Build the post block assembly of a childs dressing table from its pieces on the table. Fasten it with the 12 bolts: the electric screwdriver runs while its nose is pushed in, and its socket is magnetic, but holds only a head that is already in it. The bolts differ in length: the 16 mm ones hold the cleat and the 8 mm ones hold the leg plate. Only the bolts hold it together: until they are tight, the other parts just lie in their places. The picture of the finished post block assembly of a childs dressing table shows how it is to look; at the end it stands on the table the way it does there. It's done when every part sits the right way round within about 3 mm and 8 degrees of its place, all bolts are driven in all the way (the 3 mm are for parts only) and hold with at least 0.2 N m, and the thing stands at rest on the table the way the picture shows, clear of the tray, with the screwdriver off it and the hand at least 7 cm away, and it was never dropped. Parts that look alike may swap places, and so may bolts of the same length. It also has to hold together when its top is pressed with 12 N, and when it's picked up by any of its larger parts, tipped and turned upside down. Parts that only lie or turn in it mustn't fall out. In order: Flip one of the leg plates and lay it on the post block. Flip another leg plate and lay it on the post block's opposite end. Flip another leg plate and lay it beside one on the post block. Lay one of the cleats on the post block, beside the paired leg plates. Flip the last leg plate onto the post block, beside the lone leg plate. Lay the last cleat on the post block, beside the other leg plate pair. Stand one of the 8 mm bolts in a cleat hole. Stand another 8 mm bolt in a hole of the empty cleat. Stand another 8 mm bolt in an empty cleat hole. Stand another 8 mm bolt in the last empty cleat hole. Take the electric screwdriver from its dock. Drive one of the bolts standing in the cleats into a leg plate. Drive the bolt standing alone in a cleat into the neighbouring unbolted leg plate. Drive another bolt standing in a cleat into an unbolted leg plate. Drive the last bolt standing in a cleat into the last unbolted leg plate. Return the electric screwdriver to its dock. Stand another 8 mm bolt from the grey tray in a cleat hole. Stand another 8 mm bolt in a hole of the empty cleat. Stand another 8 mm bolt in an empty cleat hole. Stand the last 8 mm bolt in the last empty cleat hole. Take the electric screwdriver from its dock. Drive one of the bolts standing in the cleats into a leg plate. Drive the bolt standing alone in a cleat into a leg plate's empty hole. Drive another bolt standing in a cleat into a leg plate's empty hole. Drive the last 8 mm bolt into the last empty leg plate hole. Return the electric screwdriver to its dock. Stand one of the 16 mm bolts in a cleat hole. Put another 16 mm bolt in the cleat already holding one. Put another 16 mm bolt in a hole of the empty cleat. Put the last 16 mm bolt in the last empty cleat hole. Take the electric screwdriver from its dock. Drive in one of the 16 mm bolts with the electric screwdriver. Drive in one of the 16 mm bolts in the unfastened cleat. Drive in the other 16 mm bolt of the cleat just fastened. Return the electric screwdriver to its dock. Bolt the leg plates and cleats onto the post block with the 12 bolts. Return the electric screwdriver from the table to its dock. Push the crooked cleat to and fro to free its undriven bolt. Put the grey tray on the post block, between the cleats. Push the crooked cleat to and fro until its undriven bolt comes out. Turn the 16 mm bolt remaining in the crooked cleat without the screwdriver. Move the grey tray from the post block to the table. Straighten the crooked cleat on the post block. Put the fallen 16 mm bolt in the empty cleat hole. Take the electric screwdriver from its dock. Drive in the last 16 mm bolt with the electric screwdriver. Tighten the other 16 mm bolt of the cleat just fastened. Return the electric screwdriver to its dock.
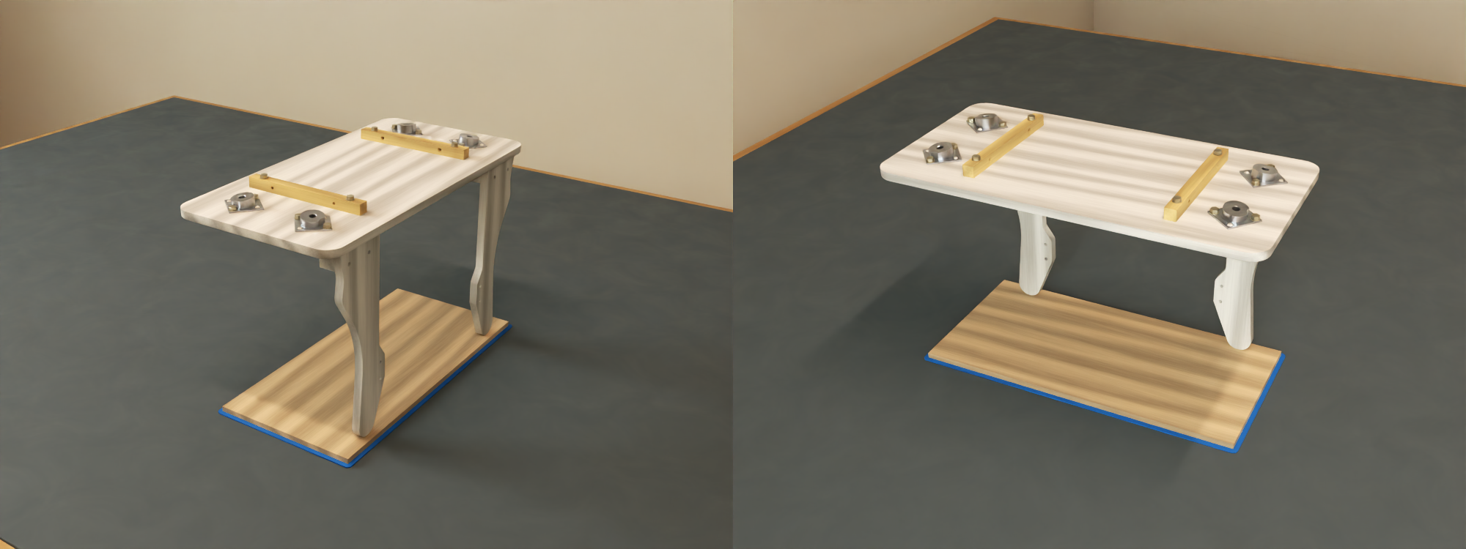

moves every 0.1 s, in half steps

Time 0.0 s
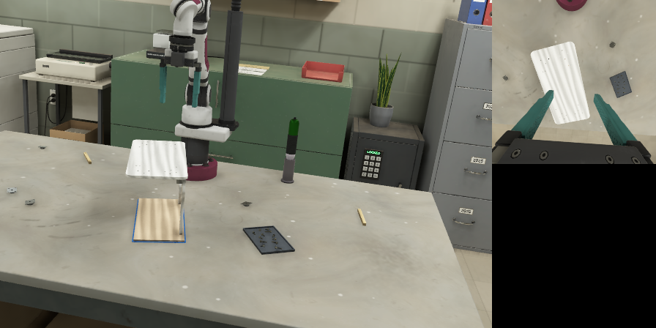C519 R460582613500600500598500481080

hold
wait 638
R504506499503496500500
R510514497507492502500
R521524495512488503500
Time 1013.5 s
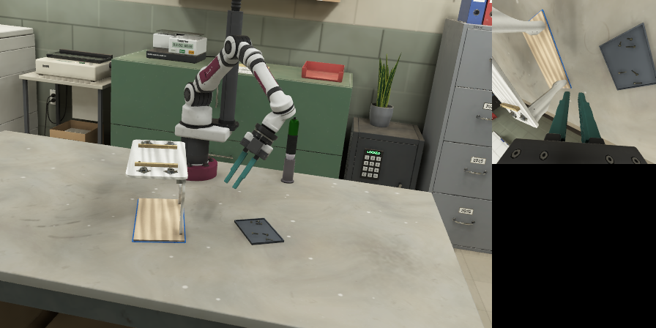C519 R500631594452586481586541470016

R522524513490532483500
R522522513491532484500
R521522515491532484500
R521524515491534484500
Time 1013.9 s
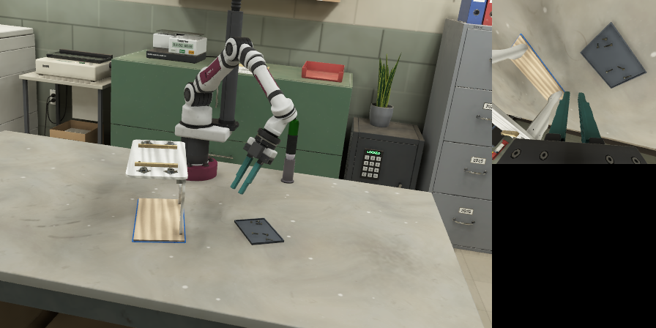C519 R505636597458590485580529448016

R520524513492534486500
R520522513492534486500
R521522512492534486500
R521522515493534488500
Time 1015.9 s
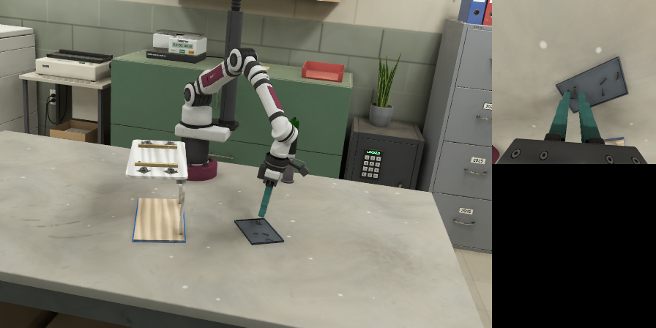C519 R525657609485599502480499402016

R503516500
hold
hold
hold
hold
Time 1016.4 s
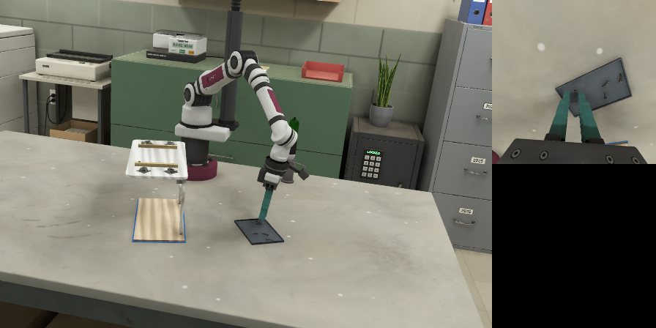C519 R525660609486599502479499402016

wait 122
R500502500500500500495
R502506499
R502512499
R502518496
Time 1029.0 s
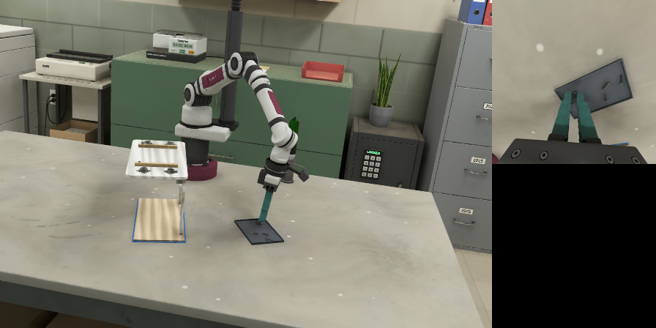C519 R526661608486599502479499402011

R502520496
R502516496
R502512499
R500508500
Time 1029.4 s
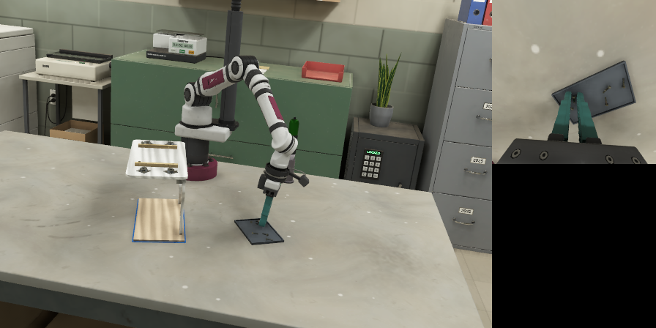C519 R526665608486599503479500402011

R500506500
hold
R500502500500500500489
hold
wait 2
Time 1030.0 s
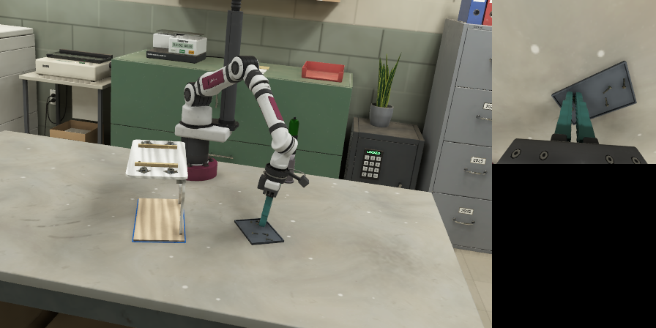C519 R526665608486599503479499402006

hold
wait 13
R500498500
R500494497
R504490495
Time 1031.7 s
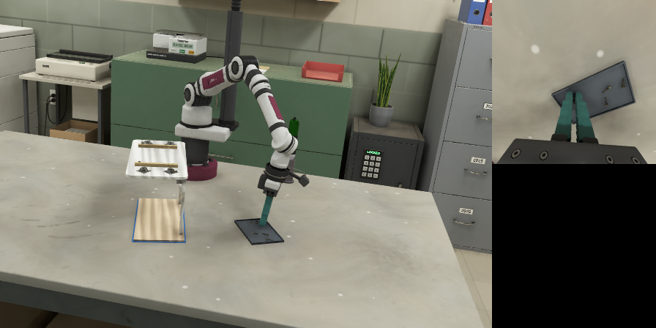C519 R526664608486599503479499402006

R505492494
R506496491
R506502491
R502506493
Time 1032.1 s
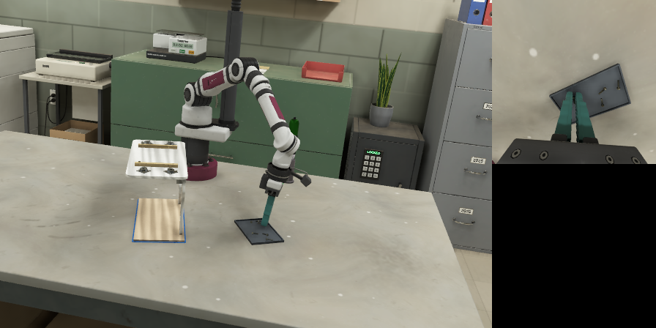C519 R527663606486599503479500402006

R502508496
R502508499
R500504500
hold
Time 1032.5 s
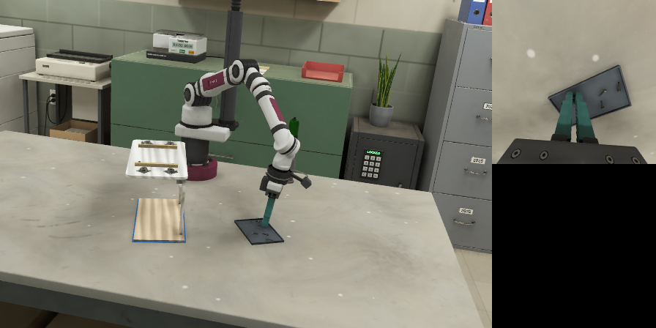C519 R527665606486599503479499402006

R500500500500500500514
R500500500500500500507
hold
hold
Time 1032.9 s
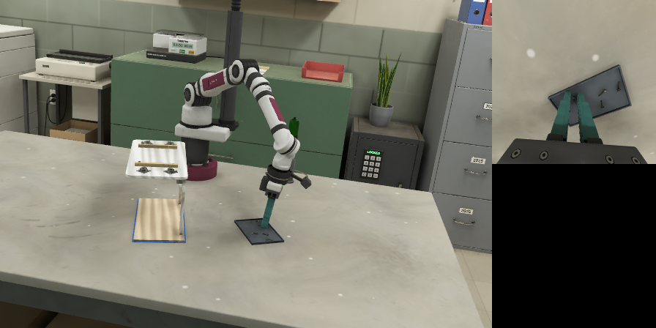C519 R527665606486599503479499402013

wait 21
R500500500500500500503
R500496500
R498490501499502498500
R496484508499506498500
R495482516499510496500
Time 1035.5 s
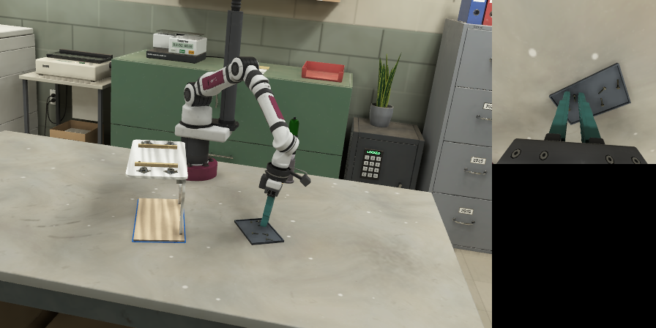C519 R527663606487599502477499403016

R493482520498514494500
R489486523497516492500
R490492520498514494500
R492498516499512496500
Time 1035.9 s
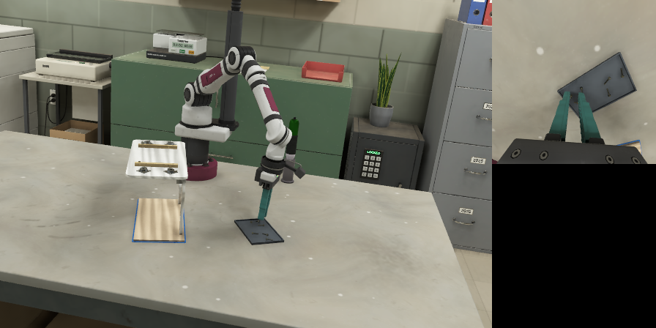C519 R525660611492600501467498405016

R494500509
R498500504502502499500
hold
hold
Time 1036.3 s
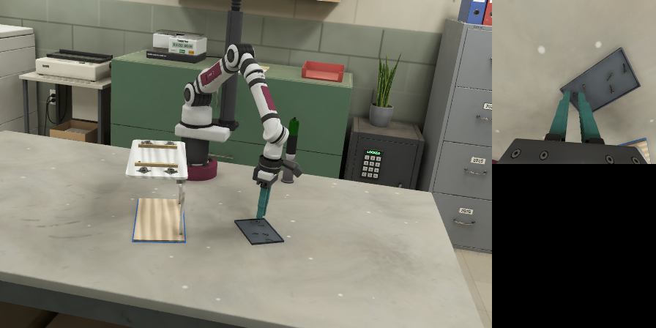C519 R525660612493600502464499407016

hold
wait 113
R500502500500500500496
R502504499
R500510497500498500500
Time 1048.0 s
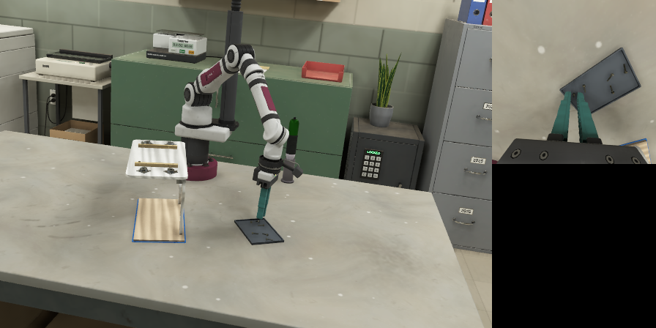C519 R525660612493600502465499406012

R499516498
R500520500
R501518502
R500512500
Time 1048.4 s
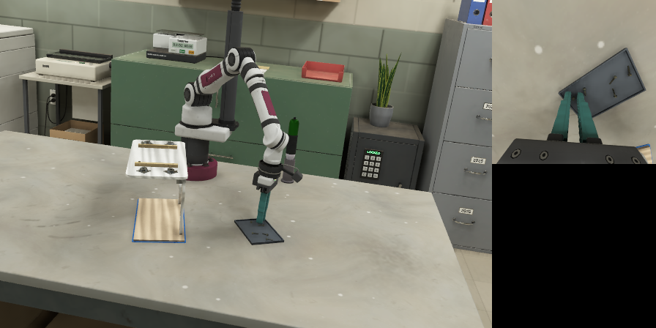C519 R525664612493600502465499406012

R500508500
hold
R500502500
R500502500500500500488
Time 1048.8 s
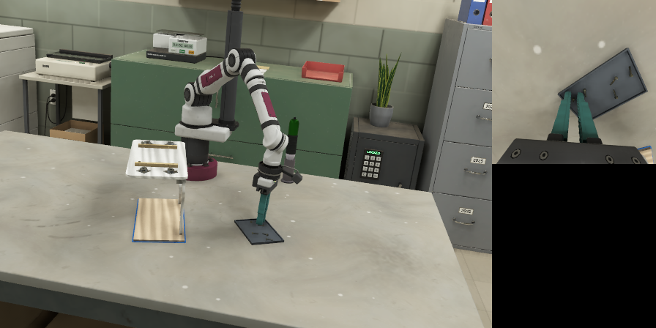C519 R525665612493600502465499406012

hold
hold
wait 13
R500498500
R500492500
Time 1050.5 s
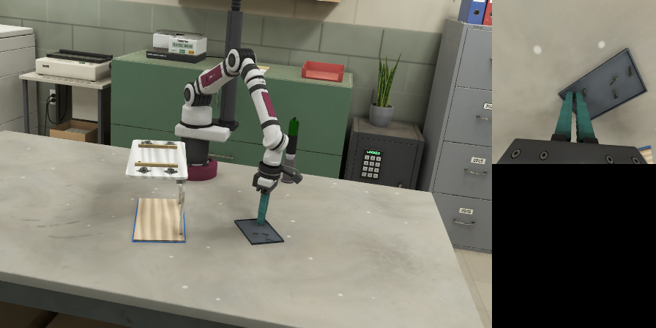C519 R525664612493600502465499406006

R493484500502500499500
R483474500508500497500
R470466500513502490500
R460464500519504486500
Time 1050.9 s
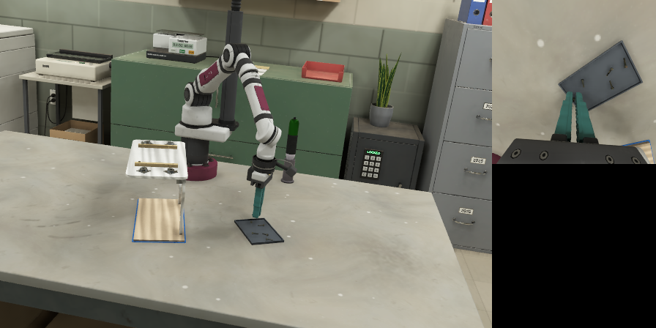C519 R521660612497600506465505406006

R459462498520502480500
R462460496520500473500
R468456494516500468500
R476452491514500465500
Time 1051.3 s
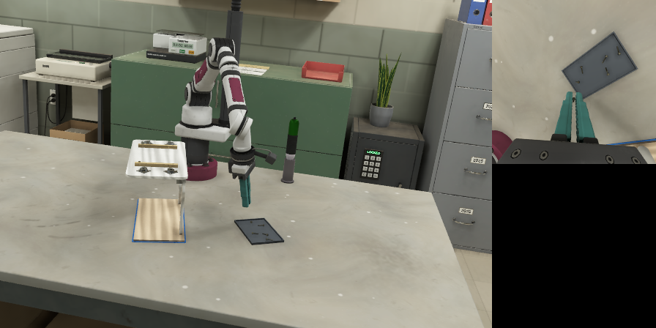C519 R513650611518596521468526409006

R483446488508498464500
R488444484503496463500
R490444480497496462500
R487444475495498464500
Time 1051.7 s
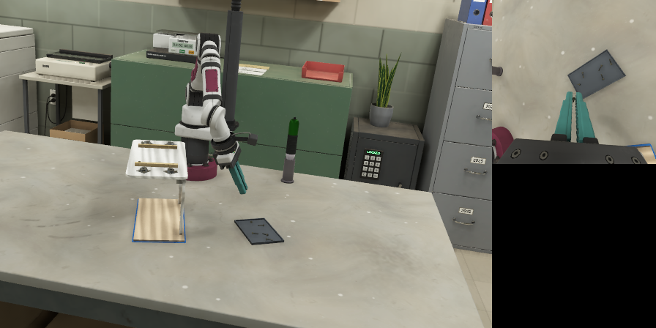C519 R510638607543588522478534409006

R483444473491500464500
R477446472488500464500
R471446471487502465500
R465446469485504466500
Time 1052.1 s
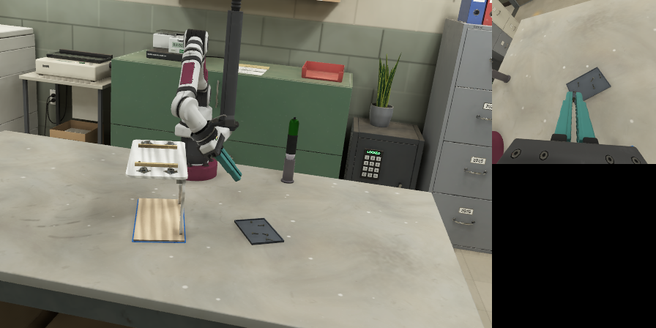C519 R505626601564575515486531406006

R458450467483508468500
R451454467482510469500
R441458467480512470500
R432462466480514473500
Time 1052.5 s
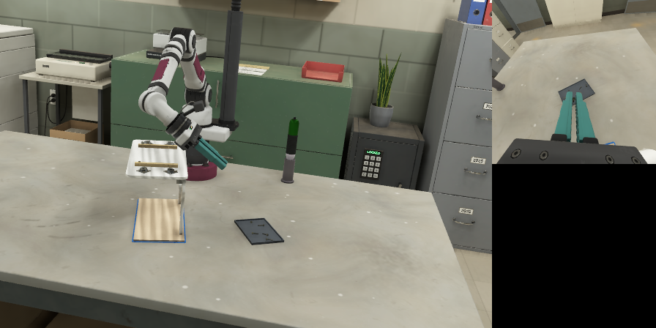C519 R494616594580560500484521404006

R426464468478516474500
R420464472478518477500
R415468476477520479500
R412472478477520479500
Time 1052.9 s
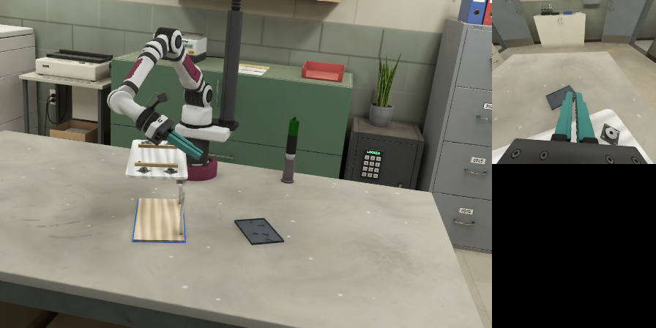C519 R477609588588544481474509404006

R418484484480518483500
R432496488483516488500
R454508495490512493500
R474516499495508496500
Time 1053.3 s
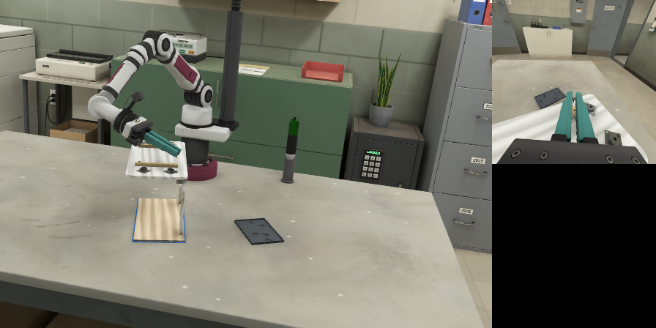C519 R464609586589534468465502406006

R490518500
R496516498
R499510498
hold
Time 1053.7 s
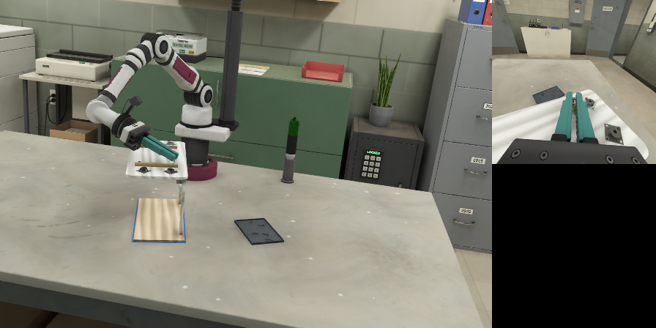C519 R463611585588533467464501407006

hold
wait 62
R500502500498500501500
R499504498497498502500
R497504500495498504500
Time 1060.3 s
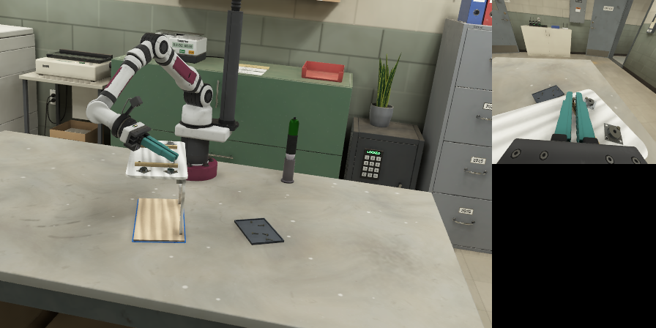C519 R463612585588534467465500406006

R497506500495498504500
R497506500497500502500
R498506501
R498506501
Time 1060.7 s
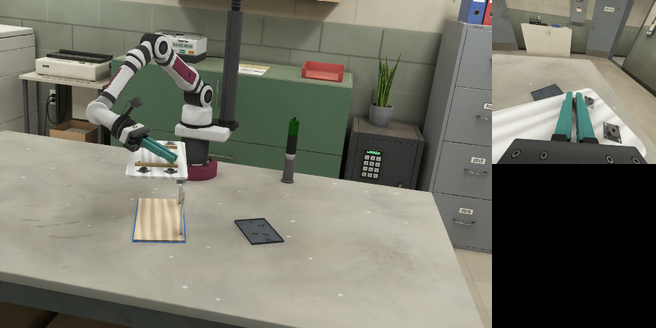C519 R463612585588534466465497406006

hold
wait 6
R501508502
hold
hold
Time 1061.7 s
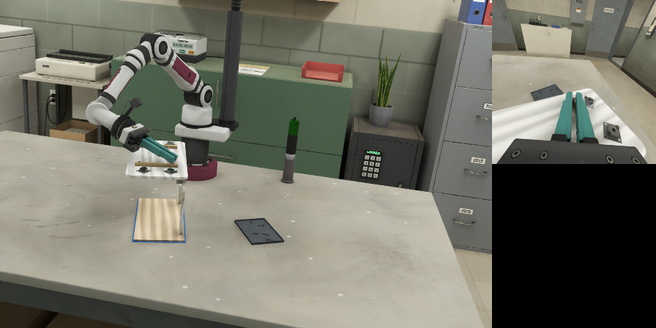C519 R463612585588533466465497406006

R501506502
hold
R500504500
R502504499
hold
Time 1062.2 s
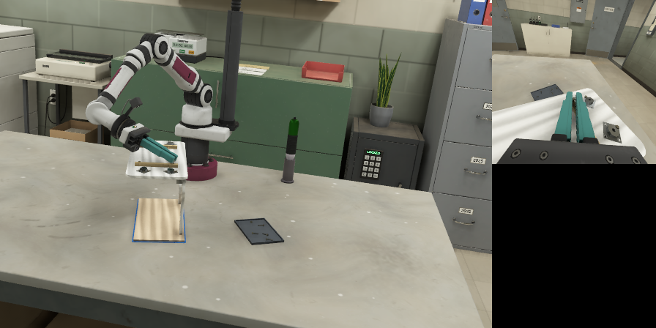C519 R463612585588534467465497406006

R503504500
hold
R502504503
R501502504
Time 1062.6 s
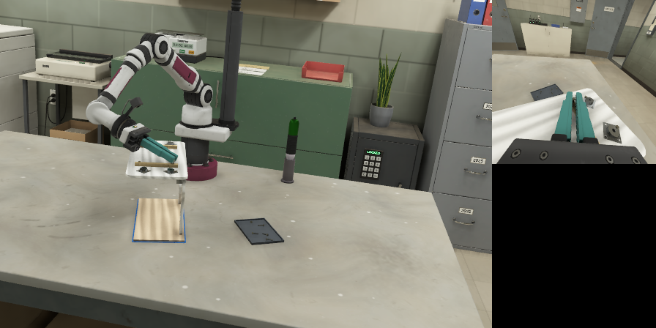C519 R463612585588534466465497406006

R498504504
hold
R497500500
R499500498
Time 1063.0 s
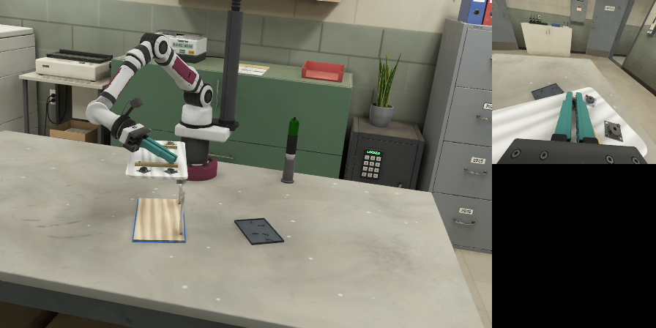C519 R462613586588534467465497406006

R500500497
hold
R502500499
hold
